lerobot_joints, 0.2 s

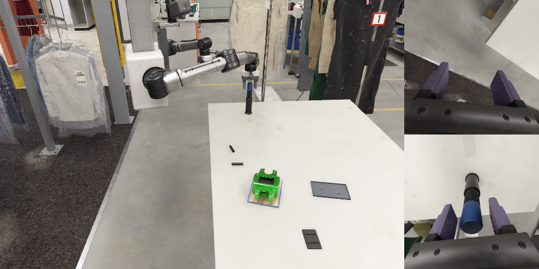R joints 102 -6 -118 55 116 -77 152, 614 59 181, -1 -6 -100, -99 14 0, 56. L joints 69 71 -59 126 91 -103 64, 401 341 222, 0 0 -100, 17 -98 0, 74. Torso joints 263. Base. Camera -33 -1605 878, 17 85 -50, 98 -22 -3
{"right_j1.pos": 102.5, "right_j2.pos": -5.6, "right_j3.pos": -118.0, "right_j4.pos": 54.9, "right_j5.pos": 116.3, "right_j6.pos": -77.5, "right_j7.pos": 151.7, "right_grip.pos": 60, "left_j1.pos": 69.2, "left_j2.pos": 70.5, "left_j3.pos": -59.3, "left_j4.pos": 125.9, "left_j5.pos": 91.0, "left_j6.pos": -102.6, "left_j7.pos": 63.6, "left_grip.pos": 78, "t1.pos": 262.9, "forward.pos": 0.0, "left.pos": 0.0, "turn_left.pos": 0.0}

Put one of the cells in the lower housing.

{"right_j1.pos": 105.2, "right_j2.pos": -5.3, "right_j3.pos": -115.7, "right_j4.pos": 54.2, "right_j5.pos": 117.1, "right_j6.pos": -81.1, "right_j7.pos": 151.1, "right_grip.pos": 60, "left_j1.pos": 69.2, "left_j2.pos": 70.5, "left_j3.pos": -59.3, "left_j4.pos": 125.9, "left_j5.pos": 91.0, "left_j6.pos": -102.6, "left_j7.pos": 63.6, "left_grip.pos": 78, "t1.pos": 262.8, "forward.pos": 0.2, "left.pos": 0.0, "turn_left.pos": 0.0}
